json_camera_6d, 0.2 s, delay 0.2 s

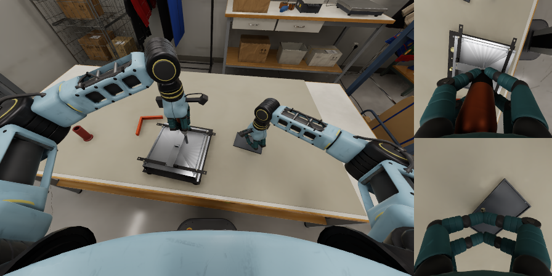R 218 23 677, 1 56 83, -36 -77 52, 0, tips 19 -4 108, 19 5 108, -19 5 109, -19 -5 109. L -85 -45 475, 3 51 86, 0 86 -51, 4, tips 21 10 128, 19 -10 129, -19 -2 129, -19 8 130. Base. Head 0 55. Camera 630, 0 -57 -82
{"right": {"position": [0.218, 0.023, 0.677], "rotation": [-0.932, 0.308, -0.191, -0.362, -0.770, 0.525], "gripper": 0.000, "thumb": [0.019, -0.004, 0.108], "index": [0.019, 0.005, 0.108], "middle": [-0.019, 0.005, 0.109], "ring": [-0.019, -0.005, 0.109]}, "left": {"position": [-0.085, -0.045, 0.475], "rotation": [0.999, -0.017, -0.029, 0.000, 0.859, -0.513], "gripper": 0.004, "thumb": [0.021, 0.010, 0.128], "index": [0.019, -0.010, 0.129], "middle": [-0.019, -0.002, 0.129], "ring": [-0.019, 0.008, 0.130]}, "base": [0.000, 0.000, 0.000], "head": [-0.001, 0.961]}

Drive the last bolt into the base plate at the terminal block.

{"right": {"position": [0.183, 0.082, 0.629], "rotation": [-0.998, 0.016, -0.054, -0.044, -0.820, 0.571], "gripper": 0.000, "thumb": [0.019, 0.001, 0.104], "index": [0.019, -0.003, 0.101], "middle": [-0.019, -0.004, 0.102], "ring": [-0.019, 0.004, 0.102]}, "left": {"position": [-0.085, -0.046, 0.474], "rotation": [0.999, -0.017, -0.029, 0.000, 0.859, -0.513], "gripper": 0.000, "thumb": [0.019, -0.005, 0.120], "index": [0.019, 0.016, 0.113], "middle": [-0.019, 0.024, 0.109], "ring": [-0.019, -0.024, 0.109]}, "base": [0.000, 0.000, 0.000], "head": [-0.001, 0.961]}
